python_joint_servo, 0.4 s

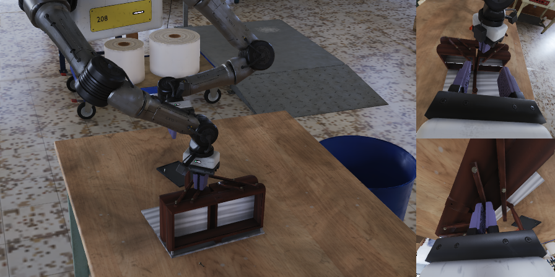R joints 69 3 -116 73 75 -59 -45, 467 34 183, 0 0 -100, -83 -55 0, 6. L joints 34 37 -109 125 -47 -83 -83, 309 80 274, 90 -25 -36, -27 -96 0, 54. Torso joints 584. Base. Camera 1778 -905 1174, -71 52 -46, 58 81 2
right.servo_j([1.197, 0.057, -2.033, 1.270, 1.310, -1.027, -0.782])
right.gripper.move(0.006)
left.servo_j([0.595, 0.651, -1.894, 2.189, -0.825, -1.454, -1.453])
left.gripper.move(0.054)
torso.move(0.584)
base.move(0.000, 0.000, 0.000)

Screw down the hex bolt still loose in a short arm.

right.servo_j([1.136, 0.081, -1.929, 1.270, 1.224, -1.090, 0.163])
right.gripper.move(0.000)
left.servo_j([0.597, 0.654, -1.893, 2.191, -0.824, -1.453, -1.454])
